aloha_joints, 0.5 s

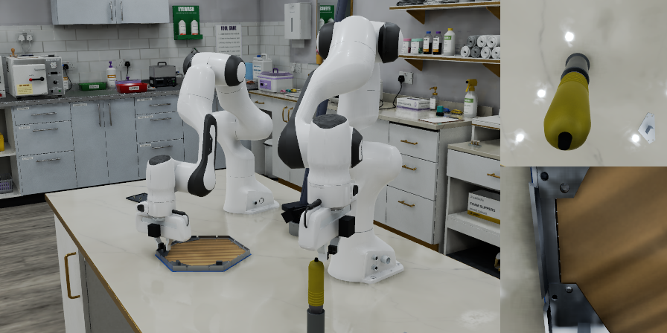R joints 46 31 -9 128 11 22 -2, 494 -43 32, 1 0 -100, -51 86 0, 14. L joints -36 -8 -10 143 -2 45 -106, 377 688 239, 0 0 -100, -88 -48 0, 30. Camera 1062 1659 707, -45 -86 -23, -89 46 -2
[-0.623, -0.140, -0.177, 2.491, -0.034, 0.787, -1.843, 0.38, 0.803, 0.536, -0.150, 2.234, 0.198, 0.376, -0.037, 0.17]

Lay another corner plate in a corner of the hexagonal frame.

[-0.736, -0.112, -0.200, 2.618, -0.034, 0.635, -1.077, 0.38, 0.815, 0.428, -0.176, 2.294, 0.170, 0.423, -0.027, 0.37]
